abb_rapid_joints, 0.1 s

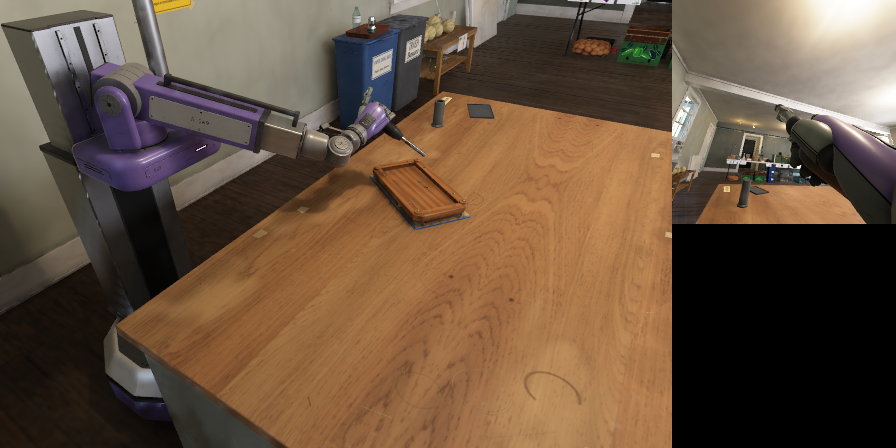R joints -30 73 80 114 -62 -88, 500 500 201, -22 91 -35, 41 41 81, 0, tips 65 95 80, 22 36 73, 5 35 75, -11 34 76, -28 44 78. Torso joints 595. Base. Camera 1123 -618 698, -47 67 -58, 83 56 -2
MoveAbsJ [-30.5,73.3,80.3,114.1,-62.4,-88.1], vmax, fine, tool0;
g_MoveTo 0.0;
Set_thumb [65.4,95.2,79.6];
Set_index [21.7,35.7,73.4];
Set_middle [4.7,34.7,75.4];
Set_ring [-11.2,34.0,75.8];
Set_little [-28.4,44.4,78.0];
Set_torso [595.0];
Set_base [0.0,0.0,0.0];

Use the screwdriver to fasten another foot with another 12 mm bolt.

MoveAbsJ [-30.4,72.7,82.5,114.1,-62.7,-89.0], vmax, fine, tool0;
Set_thumb [64.4,95.5,79.9];
Set_index [22.1,35.4,69.0];
Set_middle [4.8,35.0,69.6];
Set_ring [-11.2,33.7,71.7];
Set_little [-28.5,44.5,76.8];
Set_base [0.0,-0.2,0.0];
